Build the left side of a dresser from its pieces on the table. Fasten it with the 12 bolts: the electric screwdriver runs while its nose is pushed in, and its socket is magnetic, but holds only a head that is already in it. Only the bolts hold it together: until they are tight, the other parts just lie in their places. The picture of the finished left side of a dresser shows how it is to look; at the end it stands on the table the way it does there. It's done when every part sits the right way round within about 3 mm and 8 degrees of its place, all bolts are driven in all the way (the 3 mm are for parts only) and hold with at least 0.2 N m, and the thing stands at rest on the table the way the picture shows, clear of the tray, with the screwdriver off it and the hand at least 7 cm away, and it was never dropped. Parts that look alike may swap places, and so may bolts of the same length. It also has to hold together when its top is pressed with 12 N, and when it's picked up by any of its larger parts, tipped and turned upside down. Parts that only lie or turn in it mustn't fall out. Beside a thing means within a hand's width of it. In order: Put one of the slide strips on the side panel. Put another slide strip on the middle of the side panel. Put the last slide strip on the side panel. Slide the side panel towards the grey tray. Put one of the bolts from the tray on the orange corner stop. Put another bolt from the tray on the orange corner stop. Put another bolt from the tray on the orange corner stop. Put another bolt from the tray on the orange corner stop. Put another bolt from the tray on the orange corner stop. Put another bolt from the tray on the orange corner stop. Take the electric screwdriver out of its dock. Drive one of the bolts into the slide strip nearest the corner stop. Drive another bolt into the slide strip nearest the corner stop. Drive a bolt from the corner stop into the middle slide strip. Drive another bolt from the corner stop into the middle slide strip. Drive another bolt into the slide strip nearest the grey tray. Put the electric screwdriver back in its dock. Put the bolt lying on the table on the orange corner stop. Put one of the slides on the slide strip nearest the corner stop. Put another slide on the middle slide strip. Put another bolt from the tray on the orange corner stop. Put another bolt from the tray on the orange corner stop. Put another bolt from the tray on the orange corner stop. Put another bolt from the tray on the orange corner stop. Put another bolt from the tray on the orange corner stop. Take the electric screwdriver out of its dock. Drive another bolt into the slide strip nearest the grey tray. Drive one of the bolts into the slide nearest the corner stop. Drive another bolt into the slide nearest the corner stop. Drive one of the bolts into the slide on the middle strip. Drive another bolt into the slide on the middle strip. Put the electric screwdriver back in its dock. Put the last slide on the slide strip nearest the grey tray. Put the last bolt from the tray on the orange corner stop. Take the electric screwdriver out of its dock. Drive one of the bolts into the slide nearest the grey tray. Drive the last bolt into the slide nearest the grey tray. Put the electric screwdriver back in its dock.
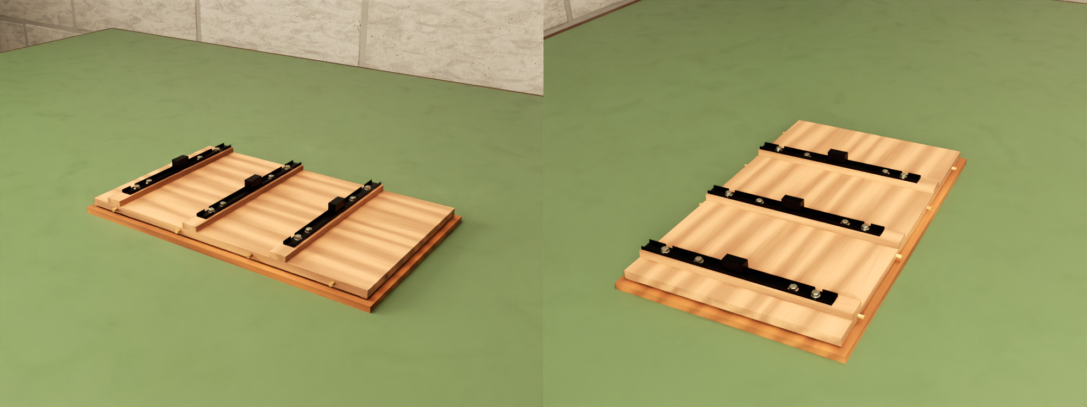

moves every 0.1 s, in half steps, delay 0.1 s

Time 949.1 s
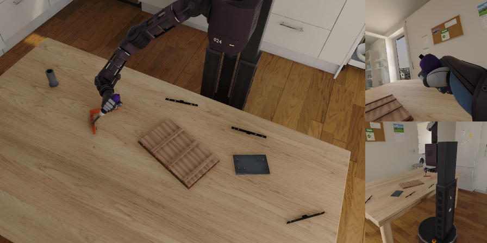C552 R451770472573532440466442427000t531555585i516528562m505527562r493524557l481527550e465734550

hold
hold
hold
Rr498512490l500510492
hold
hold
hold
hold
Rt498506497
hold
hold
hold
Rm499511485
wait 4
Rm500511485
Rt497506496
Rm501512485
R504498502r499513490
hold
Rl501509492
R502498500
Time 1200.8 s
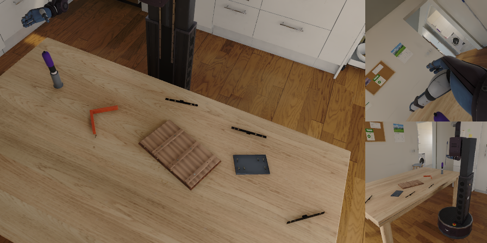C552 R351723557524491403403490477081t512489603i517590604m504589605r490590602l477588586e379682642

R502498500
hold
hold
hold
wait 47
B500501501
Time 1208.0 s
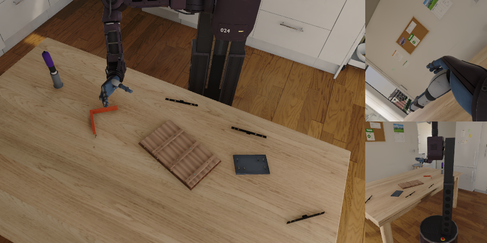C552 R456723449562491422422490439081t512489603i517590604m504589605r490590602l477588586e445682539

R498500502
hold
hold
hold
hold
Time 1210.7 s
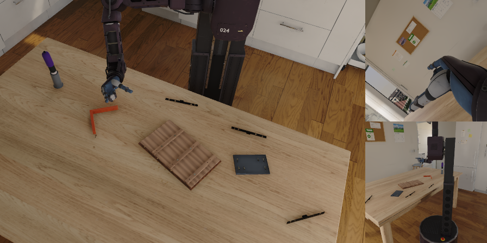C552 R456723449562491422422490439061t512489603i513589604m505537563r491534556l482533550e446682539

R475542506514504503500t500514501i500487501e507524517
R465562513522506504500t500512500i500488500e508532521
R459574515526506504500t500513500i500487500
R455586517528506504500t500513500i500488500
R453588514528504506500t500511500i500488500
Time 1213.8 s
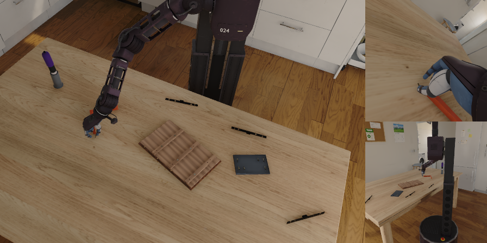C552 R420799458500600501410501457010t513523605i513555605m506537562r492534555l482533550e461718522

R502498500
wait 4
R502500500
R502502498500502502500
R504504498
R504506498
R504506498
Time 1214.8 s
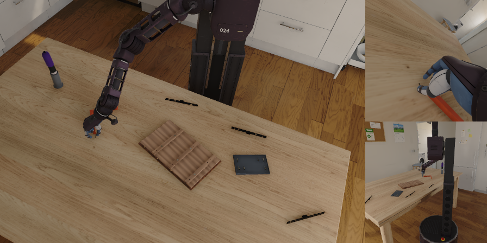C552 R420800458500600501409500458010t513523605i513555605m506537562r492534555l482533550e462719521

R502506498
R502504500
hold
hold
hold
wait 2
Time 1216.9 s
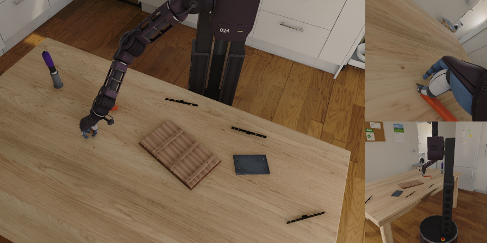C552 R416801458500600501409500458010t513523605i513555605m506537562r492534555l482533550e463719519

hold
R500498500
hold
hold
hold
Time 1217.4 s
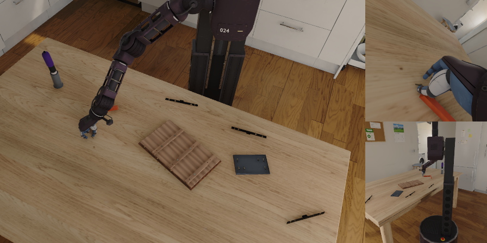C552 R415801458500600501409500458010t513523605i513555605m506537562r492534555l482533550e463719518

hold
R504486500
R506472498
R504464498
R504468500
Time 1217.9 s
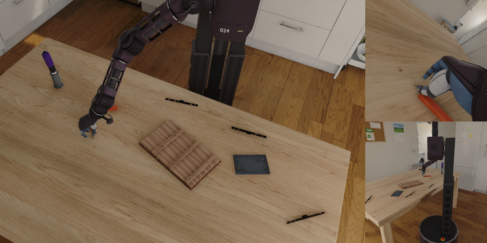C552 R415798458500600501409500458010t513523605i513555605m506537562r492534555l482533550e462718519

R504478500
hold
hold
hold
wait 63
R502490500e492488499
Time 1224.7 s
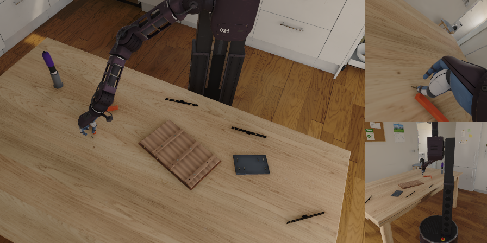C552 R416795458500600501409500458010t513523605i513555605m506537562r492534555l482533550e459715522

R502476500
R502458500
R502444500
R500424500
R500410500
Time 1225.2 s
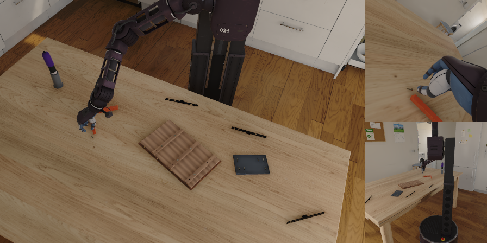C552 R416787458499600501409500458010t513523605i513555605m506537562r492534555l482533550e455710524

R502408500
R502412500
R502422500
R502428502
R502438500
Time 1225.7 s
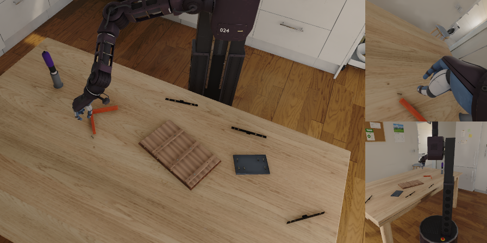C552 R415766458499600501409500458010t513523605i513555605m506537562r492534555l482533550e448693528

R502446500
R502458498
R502468500
R504480500
hold
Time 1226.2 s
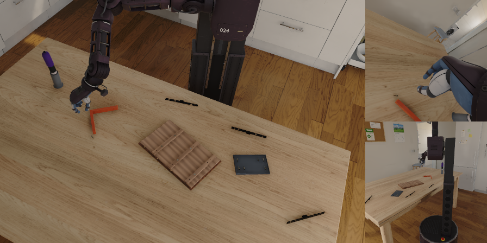C552 R415756457499600501409500458010t513523605i513555605m506537562r492534555l482533550e445675524

hold
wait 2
R502498500
hold
B503508500
B508522501
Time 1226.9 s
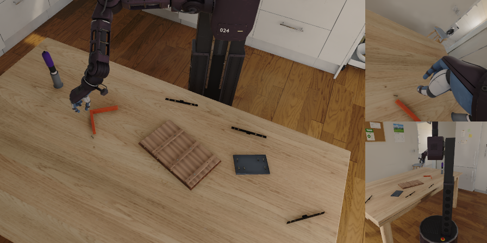C552 R416755457500600501409500458010t513523605i513555605m506537562r492534555l482533550e445672523

B513536501
B516542502
B515540501
B511529501
hold
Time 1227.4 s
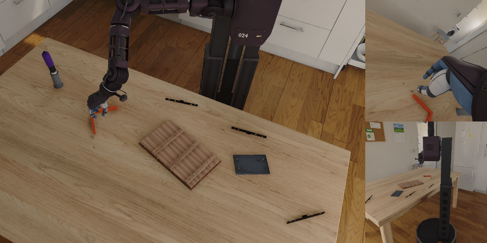C552 R435754449499600501409500458010t513523605i513555605m506537562r492534555l482533550e461672516

hold
hold
hold
hold
hold
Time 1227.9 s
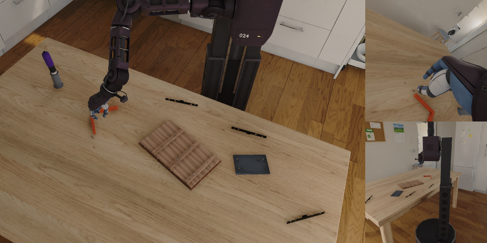C552 R435755450500600501409500458010t513523605i513555605m506537562r492534555l482533550e464673516

hold
hold
hold
hold
hold
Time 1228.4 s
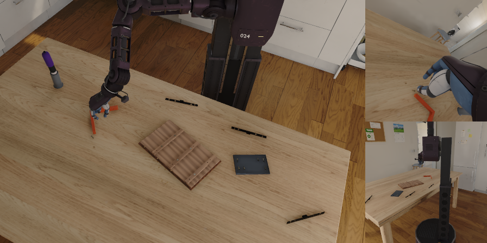C552 R435755449500600501409500458010t513523605i513555605m506537562r492534555l482533550e464672515

hold
hold
R502504500e500508502
R502516500e500520502
R502532500e500536500
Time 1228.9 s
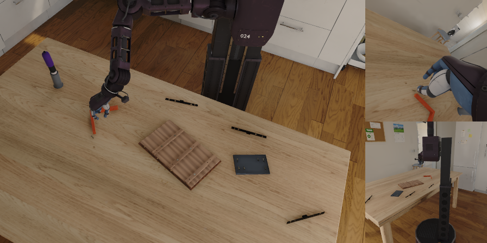C552 R436756449500600501409500458010t513523605i513555605m506537562r492534555l482533550e464673515

R502546502e500548500
R502558500e500560500
R502566500e500568500
R502570500e500574500
R502572498e500578498
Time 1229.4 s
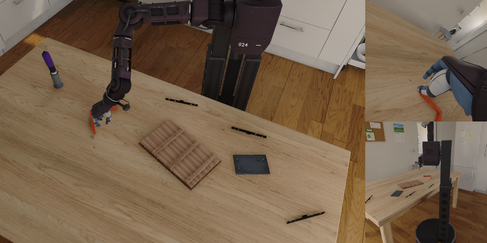C552 R436769450500600500410500457010t513523605i513555605m506537562r492534555l482533550e464684516

R502574498e500580498
R504570496e500584504
R502556496e499584512
R502542496e499576516
R502528498e499560516
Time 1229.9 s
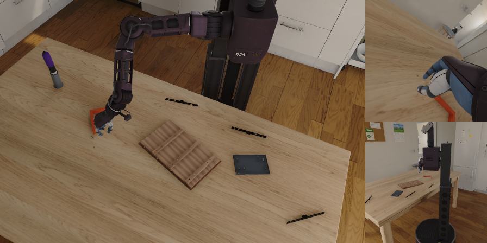C552 R436784450500600500410500457010t513523605i513555605m506537562r492534555l482533550e465697514

Re499540512
hold
hold
hold
hold
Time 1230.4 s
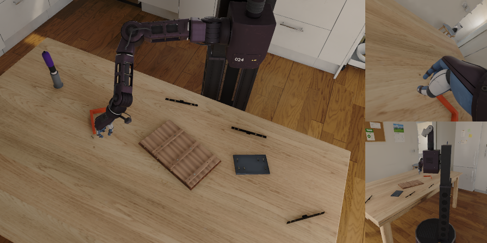C552 R436787450500600501409500458010t513523605i513555605m506537562r492534555l482533550e464705516

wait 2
Rt500499500i500502500
Rt500493501i499509501
Rt500482502i499521502
Rt500472500i500526500
Rt500473498i501525497
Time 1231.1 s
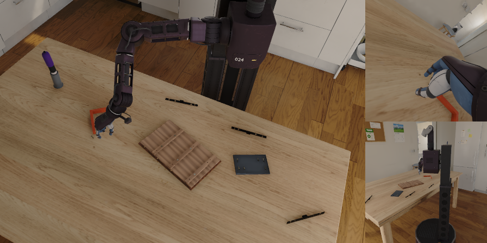C552 R436787450500600501409500458028t513512606i512570608m506537562r492534555l482533550e464704516

hold
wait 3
Rt500499500
hold
hold
hold
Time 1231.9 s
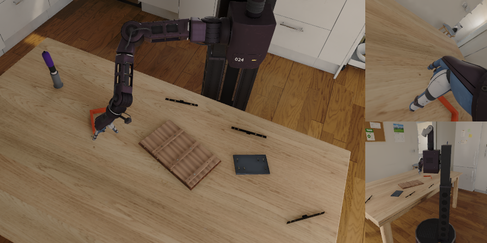C552 R436787450500600501409500458061t513489603i513589604m506537562r492534555l482533550e464704516

hold
R500494500t500507501i500493501
R498476502t500511498i499488497
R494454506t500513494i500488494
R487432509i500487487e502538558
R483416511500500498500i501490489e506552559
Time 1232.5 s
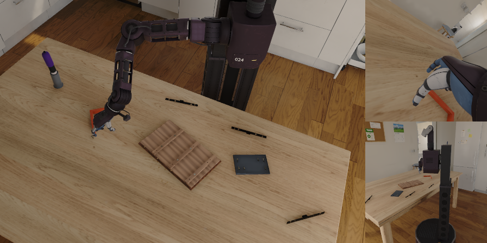C552 R434781450500600501409500458040t513503602i513576600m506537562r492534555l482533550e464706520

R479406510i501490493
R475404514502500496500t498495491i501490498
R464414521502498498500t499500488i501488500
R456442527502496498500t500509491i501488500
R454506527500494500500t501511494i501490500
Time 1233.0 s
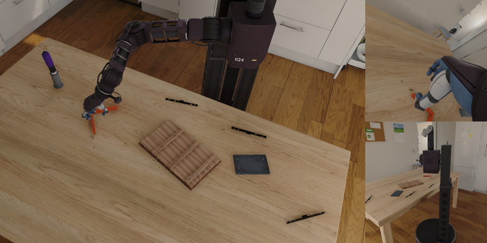C552 R428760454502600501410502457028t513507595i514558592m506537562r492534555l482533550e465714530

R458560523500494500500t501510497i501495500
R466594520500494502500t501510499i500497500
R475598516498494502500t501509500i500498500
R481598513498494504500t501510500
R485592511500494504500t500502499i500498499e498500478
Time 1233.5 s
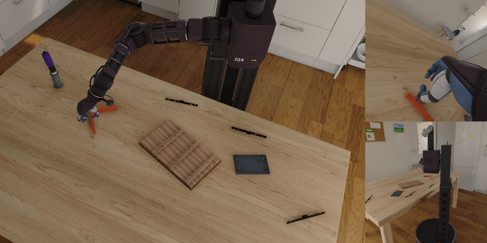C552 R419776459502600501412502452009t514522591i515550592m506537562r492534555l482533550e466717531

R487584509500494504500t500503497i501493496m500500499r500500499l500500499
R489574507t501509495i503488493m500500497r500500497l501500498
R494562504t502513493i503486491
R498550502500498502500t502511495i502492495m500500497l501500498
R502540500t499498503i498509505m500500502r500500502l500500501
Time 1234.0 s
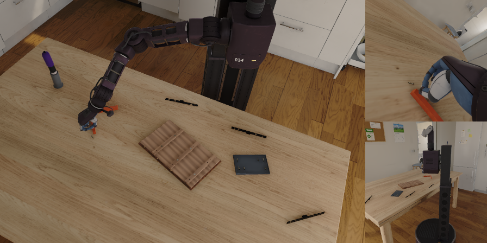C552 R415795461500600501414501450000t515531587i517541587m506537560r492534553l482533548e466719525

R504530498t499497504m500500502r500500502
hold
Rm500500502r500500501l500500501
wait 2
R502500500
hold
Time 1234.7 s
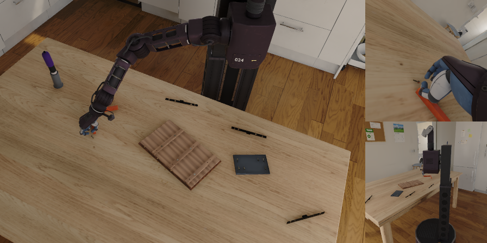C552 R416800460500600501414500449002t514529591i515550592m506537563r492533555l482533550e468725524

hold
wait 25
R504500500500498500500
R506510494500488500500
R509518491500482498500
R511524491500480498500
